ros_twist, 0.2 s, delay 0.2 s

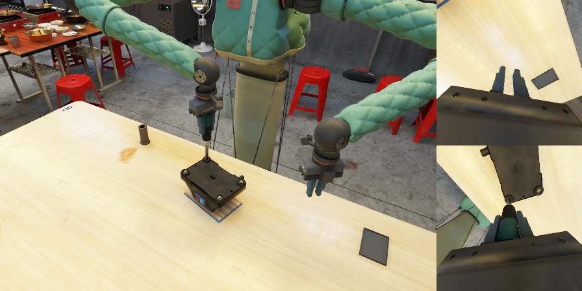R 582 95 248, 0 0 -100, 95 -32 0, 32. L 616 496 181, 0 0 -100, -63 78 0, 18. Camera 1282 542 797, -70 -40 -60, -50 86 2

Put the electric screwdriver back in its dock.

right_twist: {linear: {x: 0.002, y: 0.001, z: 0.051}, angular: {x: 0.00, y: 0.00, z: 0.00}}
right_gripper: {position: 0.000}
left_twist: {linear: {x: 0.002, y: 0.001, z: -0.002}, angular: {x: 0.00, y: 0.00, z: 0.00}}
left_gripper: {position: 0.018}
